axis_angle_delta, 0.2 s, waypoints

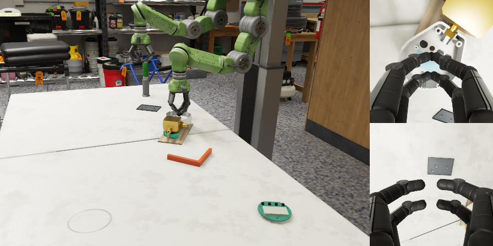R 523 -119 1002, -1 0 -100, -87 50 1, 16, tips 18 -16 130, 18 16 130, -18 15 130, -18 -16 130. L 444 229 849, 0 0 -100, 100 -9 0, 0, tips 19 8 147, 18 -8 147, -18 -6 146, -18 5 146. Base. Camera 949 1574 1355, -35 -86 -37, -93 36 3

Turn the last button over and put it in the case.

right position: 0.0 0.0 0.0; rotation: -0.09 -1.00 -0.03 0.1; gripper: 1.6; thumb: 0.0 0.0 0.0; index: 0.0 0.0 0.0; middle: 0.0 0.0 0.0; ring: 0.0 0.0 0.0
left position: 0.0 0.0 0.0; rotation: -0.89 0.29 0.35 0.1; gripper: 0.0; thumb: 0.0 -1.0 -0.5; index: 0.0 1.6 -0.8; middle: 0.0 1.3 -0.7; ring: 0.0 -1.5 -0.7
base: 0.0 0.0 0.0
